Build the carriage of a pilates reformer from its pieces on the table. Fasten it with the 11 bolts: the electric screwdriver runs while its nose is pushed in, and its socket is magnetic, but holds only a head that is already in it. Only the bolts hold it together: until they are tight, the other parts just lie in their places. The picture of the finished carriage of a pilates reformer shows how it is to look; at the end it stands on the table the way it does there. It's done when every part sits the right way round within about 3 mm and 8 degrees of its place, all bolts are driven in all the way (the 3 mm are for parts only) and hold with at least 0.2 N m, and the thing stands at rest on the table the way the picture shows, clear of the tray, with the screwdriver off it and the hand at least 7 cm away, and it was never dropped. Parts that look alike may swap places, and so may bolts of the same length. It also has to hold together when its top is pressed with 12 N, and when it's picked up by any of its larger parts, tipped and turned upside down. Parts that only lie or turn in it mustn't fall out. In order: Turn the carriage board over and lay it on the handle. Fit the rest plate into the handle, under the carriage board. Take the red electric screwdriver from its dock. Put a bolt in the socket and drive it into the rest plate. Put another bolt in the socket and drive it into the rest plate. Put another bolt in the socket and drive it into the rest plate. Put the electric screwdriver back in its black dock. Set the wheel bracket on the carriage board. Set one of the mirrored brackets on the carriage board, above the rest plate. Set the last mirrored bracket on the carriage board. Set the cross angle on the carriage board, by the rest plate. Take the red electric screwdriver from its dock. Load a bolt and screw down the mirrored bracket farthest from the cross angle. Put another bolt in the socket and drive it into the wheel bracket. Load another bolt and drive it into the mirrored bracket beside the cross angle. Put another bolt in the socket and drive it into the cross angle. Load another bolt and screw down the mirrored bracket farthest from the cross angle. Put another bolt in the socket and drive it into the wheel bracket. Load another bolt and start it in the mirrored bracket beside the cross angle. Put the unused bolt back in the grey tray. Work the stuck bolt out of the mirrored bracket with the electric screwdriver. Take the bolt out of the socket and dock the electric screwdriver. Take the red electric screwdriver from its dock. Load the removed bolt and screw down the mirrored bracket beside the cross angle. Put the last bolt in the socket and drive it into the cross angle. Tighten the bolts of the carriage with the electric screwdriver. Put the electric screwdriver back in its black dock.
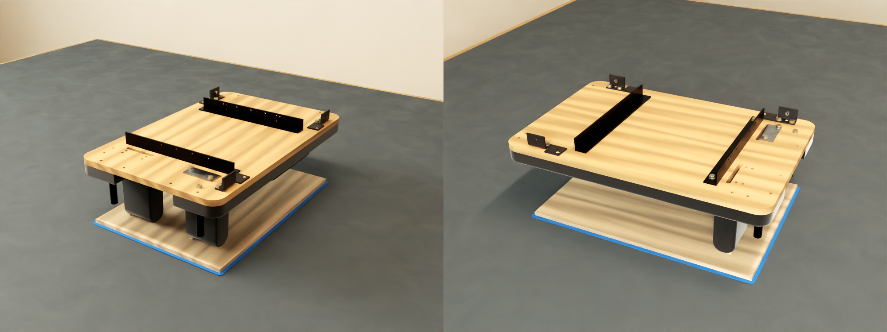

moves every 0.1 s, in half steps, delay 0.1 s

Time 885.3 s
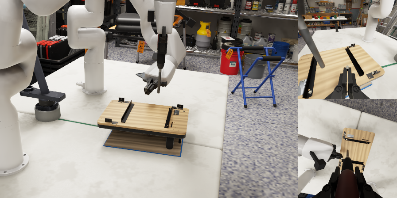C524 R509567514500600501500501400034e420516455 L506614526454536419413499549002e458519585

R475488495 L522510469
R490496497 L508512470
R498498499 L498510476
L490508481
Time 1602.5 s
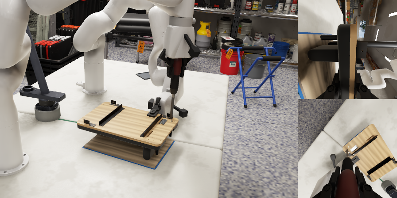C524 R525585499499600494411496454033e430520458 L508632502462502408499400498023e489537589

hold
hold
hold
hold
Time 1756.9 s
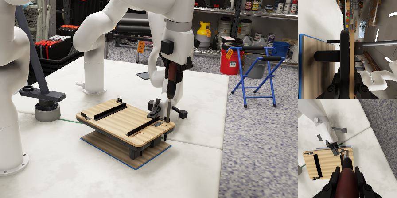C524 R524584486498599511570509429033e421516453 L508632500462502407499400498024e489537587

R503500502498500503500
hold
R502500504496500502500
R502498504496500502500
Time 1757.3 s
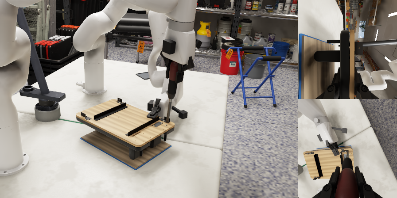C524 R524584486498599510570509429033e422516454 L508632500462502407499400498024e489538587

R502498504496500502500
R502498504498500503500
R504498505
R504500505496500502500
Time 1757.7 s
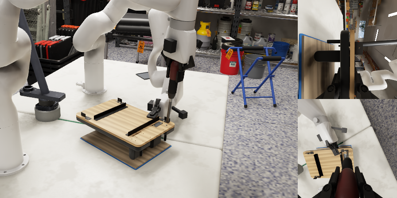C524 R524584487496600508570509429033e424517454 L508632500462502407499400498024e489538587

R504500505
R503500506
R503502502497500501500
R504498505
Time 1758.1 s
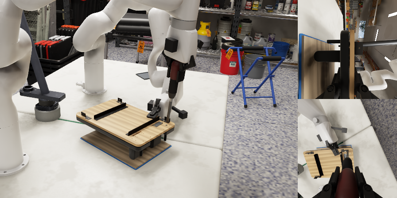C524 R525584488495600507570508429033e426518454 L508632500463502407500400498024e489538587

R502498508495498501500
R503498506
R501498505496500500500
R502498508
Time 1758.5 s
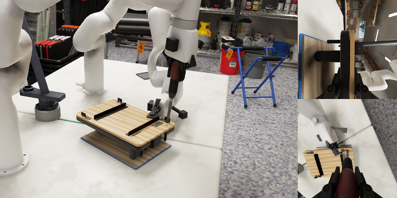C524 R525583489494600504570507429033e427518455 L508632499462502407499400498024e489538587

R502498508496500500500
R503498506
R501498510497498498500
R501498510497498498500
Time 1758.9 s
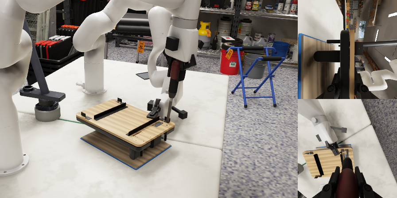C524 R525583489494600502570506429033e428519455 L508632499462502407499400498024e489538587

R501498510497498498500
R502498508
hold
hold
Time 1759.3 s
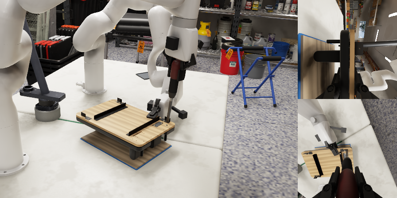C524 R526583490494600501570504429033e428519455 L508632499463502407500400498024e489537587

hold
hold
hold
hold
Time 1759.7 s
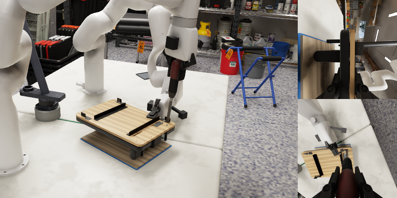C524 R526583490494600501570504429033e428519455 L508632499462502407500400498024e489538587

hold
hold
hold
hold
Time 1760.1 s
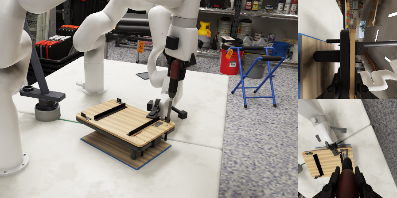C524 R526583490494600501570505429033e428519455 L508632499463502407500400498024e489538587

hold
hold
hold
R500500504498500499500
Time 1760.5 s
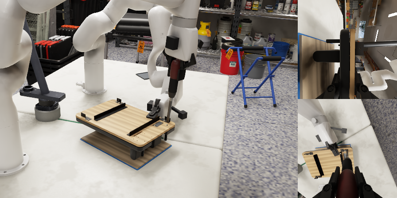C524 R526583490494600501570505429033e428519455 L508632499462502407500400498024e489538587

hold
hold
hold
hold
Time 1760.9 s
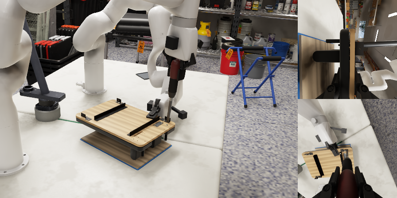C524 R526583490494600501570505429033e428519455 L508632499462502407500400498024e489538587

hold
hold
hold
hold
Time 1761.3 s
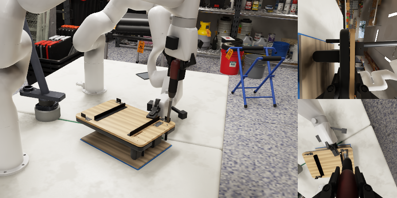C524 R526583490495600501570505429033e428519455 L508632499463502407500400498024e489538587

hold
hold
hold
hold
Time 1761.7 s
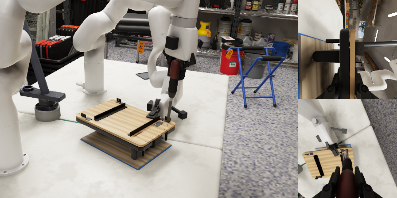C524 R526583490495600501570505429033e428519455 L508632499462502407500400499024e489538587

hold
hold
hold
hold
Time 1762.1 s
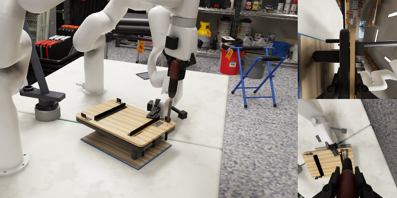C524 R526583490495600501570504429033e428519455 L508632499462502407500400498024e489538587

hold
hold
hold
hold
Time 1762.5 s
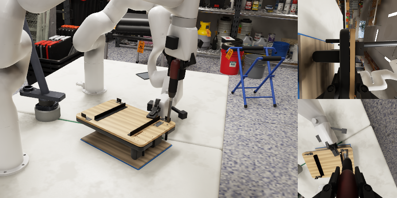C524 R526583490495600502570505429033e428519455 L508632499462502407500400498024e489538587

hold
hold
hold
R500502500
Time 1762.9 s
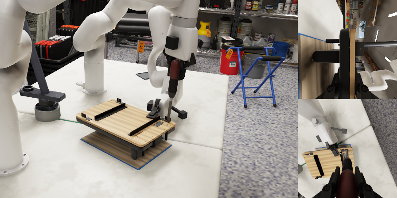C524 R526583490495600501570505429033e428519455 L508632499462502407499400498024e489538587

R500502500
hold
hold
hold
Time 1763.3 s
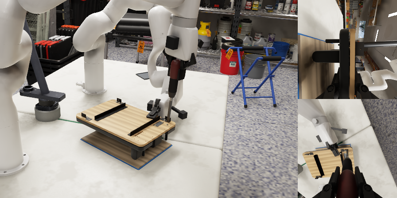C524 R526583491495600501570505429033e428519455 L508632499462502407500400498024e489538587

hold
hold
hold
hold
